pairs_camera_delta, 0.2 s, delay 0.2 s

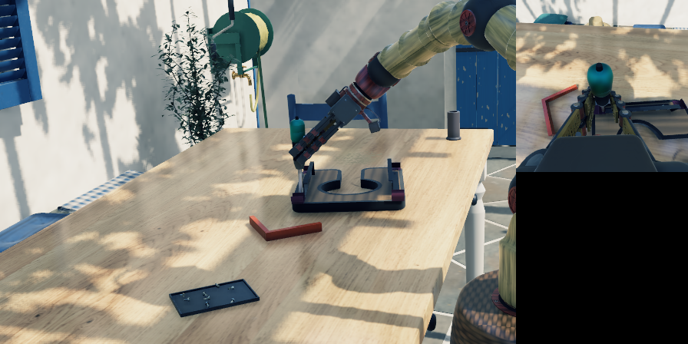R 106 -51 1842, -67 67 32, 18 -27 95, 30. Base. Camera 591, -8 -96 -26

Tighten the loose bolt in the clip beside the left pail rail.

position x=+1 y=+8 z=+1 rotation rx=-0.1 ry=+0.1 rz=-0.3 grip=-30 | base forward=+0 left=+0 turn_left=+0.0
